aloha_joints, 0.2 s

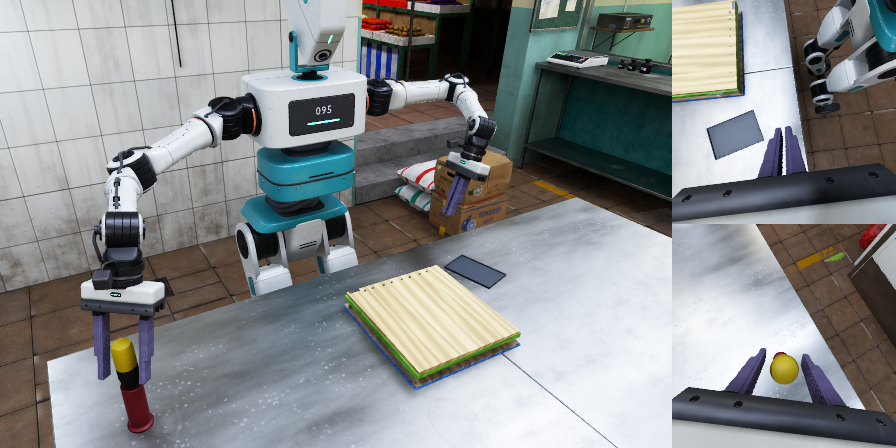R joints 66 64 -57 58 66 -77 29, 554 -632 900, 26 -20 -94, -61 -79 0, 64. L joints 76 91 -86 121 -77 72 -64, 330 334 888, 1 -34 -94, -100 0 -1, 6. Torso joints 353. Base. Camera 1297 -650 1555, -75 46 -47, 51 86 2
[1.334, 1.597, -1.496, 2.112, -1.338, 1.260, -1.118, 0.05, 1.159, 1.111, -0.989, 1.008, 1.149, -1.352, 0.500, 0.50, 0.353, 0.000, 0.000, 0.000]

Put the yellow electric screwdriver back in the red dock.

[1.334, 1.597, -1.496, 2.112, -1.338, 1.260, -1.118, 0.06, 1.159, 1.112, -0.990, 1.010, 1.148, -1.352, 0.501, 0.50, 0.353, 0.000, 0.000, 0.000]
